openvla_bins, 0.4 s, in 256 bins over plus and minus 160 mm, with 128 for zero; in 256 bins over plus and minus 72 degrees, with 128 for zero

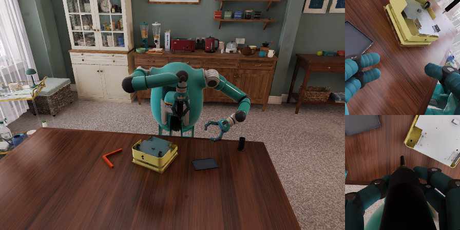R 48 -8 1387, -2 88 47, -100 -2 0, 21, tips 0 -19 146, 12 22 146, -12 16 146. L 230 124 1464, -87 49 1, -45 -81 38, 58, tips 0 38 137, 12 -37 138, -12 -37 138. Base. Camera 922, 1 -89 -46

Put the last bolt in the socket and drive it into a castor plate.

64 133 110 128 128 128 13 128 128 128 128 128 128 128 128 128 185 105 98 116 162 99 121 128 128 128 128 128 128 128 128 128 128 128 128
